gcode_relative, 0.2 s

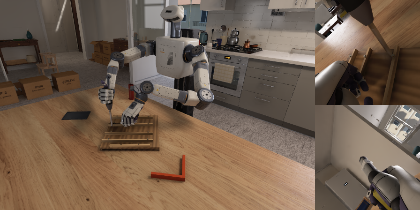R 682 175 232, -15 97 19, 96 9 28, 0, tips 67 94 80, 21 37 79, 5 37 78, -11 36 77, -29 45 75. L 630 210 40, 0 0 -100, -100 0 0, 3, tips 17 -34 106, 18 -60 108, 6 -43 75, -10 -40 66, -21 -39 59. Base. Camera 1118 904 564, -64 -64 -43, -71 70 1

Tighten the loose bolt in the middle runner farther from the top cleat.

T1 G91 G1 X0.3 Y0.0 Z2.1
T2 G91 G1 X0.0 Y0.0 Z0.0 A0.0 B0.0 C0.0 S2.9
